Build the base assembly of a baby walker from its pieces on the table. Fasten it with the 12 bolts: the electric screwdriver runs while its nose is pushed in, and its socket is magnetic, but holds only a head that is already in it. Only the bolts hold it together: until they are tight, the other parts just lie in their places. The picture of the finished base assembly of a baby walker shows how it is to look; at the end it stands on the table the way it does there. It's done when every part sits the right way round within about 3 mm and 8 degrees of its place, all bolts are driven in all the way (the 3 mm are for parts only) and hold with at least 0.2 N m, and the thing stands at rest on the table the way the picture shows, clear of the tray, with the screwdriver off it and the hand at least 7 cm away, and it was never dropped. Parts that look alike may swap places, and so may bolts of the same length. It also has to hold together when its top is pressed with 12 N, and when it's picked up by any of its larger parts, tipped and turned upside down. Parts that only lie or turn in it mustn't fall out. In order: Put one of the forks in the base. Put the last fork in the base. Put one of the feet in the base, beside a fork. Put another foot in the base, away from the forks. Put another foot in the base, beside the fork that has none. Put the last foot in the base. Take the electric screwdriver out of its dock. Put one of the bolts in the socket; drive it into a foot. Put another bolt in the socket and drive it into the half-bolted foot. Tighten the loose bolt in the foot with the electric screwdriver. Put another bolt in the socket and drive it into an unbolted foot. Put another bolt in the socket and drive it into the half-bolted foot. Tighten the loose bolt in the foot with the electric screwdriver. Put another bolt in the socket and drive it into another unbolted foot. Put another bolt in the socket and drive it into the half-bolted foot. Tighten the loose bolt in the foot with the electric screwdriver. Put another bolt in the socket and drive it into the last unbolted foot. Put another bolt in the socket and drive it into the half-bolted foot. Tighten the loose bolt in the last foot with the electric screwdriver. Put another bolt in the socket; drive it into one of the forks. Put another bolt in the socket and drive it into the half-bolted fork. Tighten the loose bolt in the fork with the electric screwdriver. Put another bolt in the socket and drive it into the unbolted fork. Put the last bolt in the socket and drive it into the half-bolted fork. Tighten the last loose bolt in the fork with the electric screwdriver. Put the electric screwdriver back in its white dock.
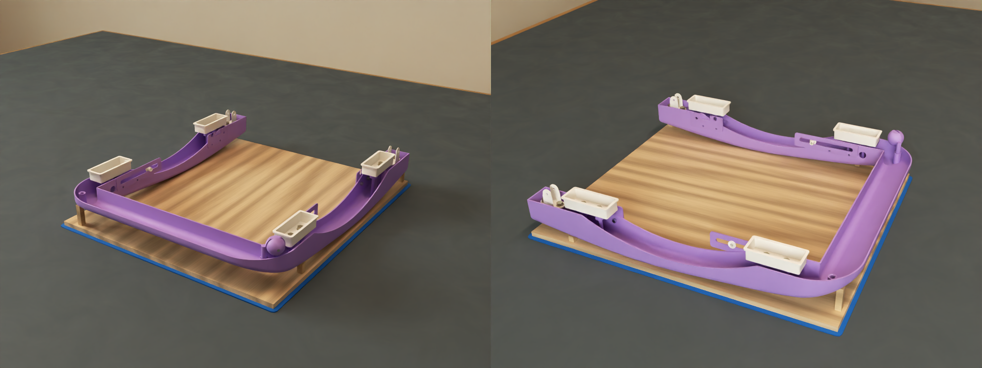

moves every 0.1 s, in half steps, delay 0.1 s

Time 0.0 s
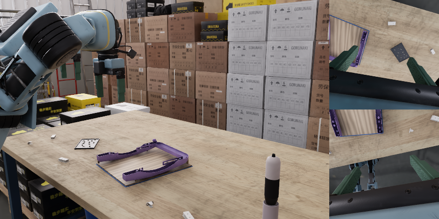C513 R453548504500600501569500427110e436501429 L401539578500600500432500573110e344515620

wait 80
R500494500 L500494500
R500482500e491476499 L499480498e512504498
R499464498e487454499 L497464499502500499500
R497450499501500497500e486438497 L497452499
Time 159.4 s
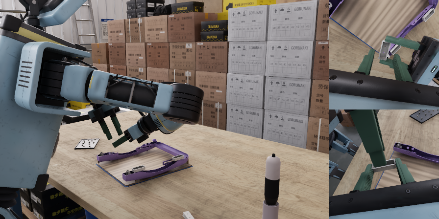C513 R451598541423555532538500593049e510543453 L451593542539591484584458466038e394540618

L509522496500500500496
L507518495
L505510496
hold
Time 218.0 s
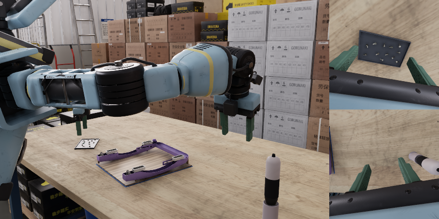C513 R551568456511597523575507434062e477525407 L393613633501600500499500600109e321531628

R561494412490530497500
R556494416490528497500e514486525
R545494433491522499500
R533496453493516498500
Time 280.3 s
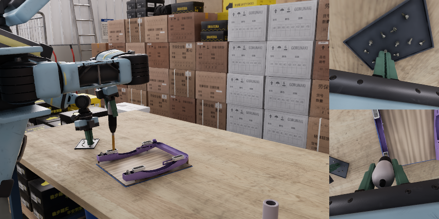C513 R444578574516598512556501417036e474524501 L404629628512599489568500573001e324552623

R496496506
R494496502
R499498496
hold
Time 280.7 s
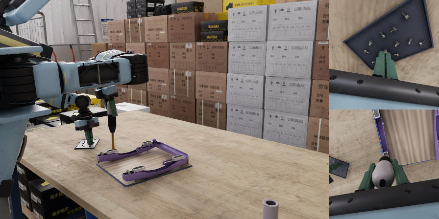C513 R443578574517598512556501417036e473523501 L404629628512599489568500573001e324552623

R502498499
R501496502
hold
hold
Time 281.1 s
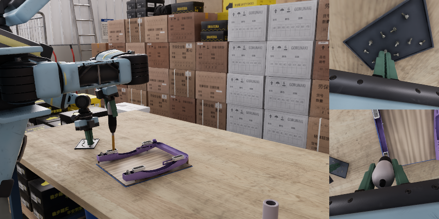C513 R443578574517598512556501417036e473523501 L404629628512599489568500573001e324552623

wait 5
R498498501
R497500499
hold
R500502500
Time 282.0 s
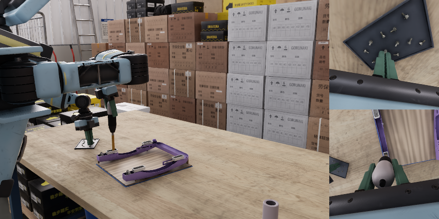C513 R443578574517598512556501417036e473523501 L404629628512599489568500573001e324552623

R500502500
R498502501
R496500500
R497498499
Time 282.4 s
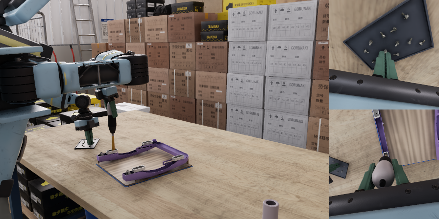C513 R443579574517598512556501417036e473524501 L404629628512599489568500573001e324552623

R503498497
R504500499
R500500504
R496500501
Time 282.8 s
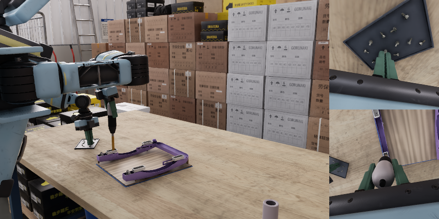C513 R443579574516598512556501417036e473524501 L404629628512599489568500573001e324552623

R496500495
R500500496
R505500502
R503500503
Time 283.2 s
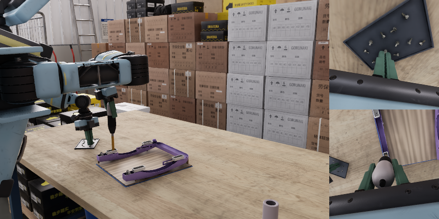C513 R443579574516598512556501417036e473524501 L404629628512599489568500573001e324552623

R496500500
hold
R502500495
hold
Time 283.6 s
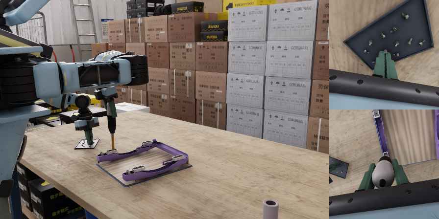C513 R443579574517598513556501417036e474524501 L404629628512599489568500573001e324552623

R502500499
R499500503
R499502503
hold
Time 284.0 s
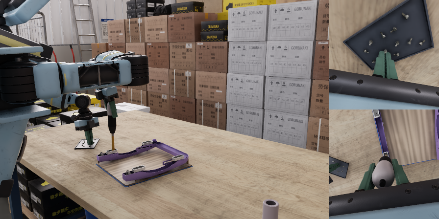C513 R443579574517598512556501417036e473524501 L404629628512599489568500573001e324552623

hold
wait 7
R500504500
R500506500
R498508501
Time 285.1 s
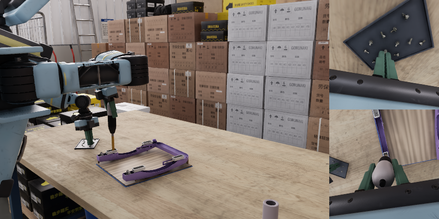C513 R443579574517598512556501417036e473524501 L404629628512599489568500573001e324552623

R500510500
hold
R500508500
hold
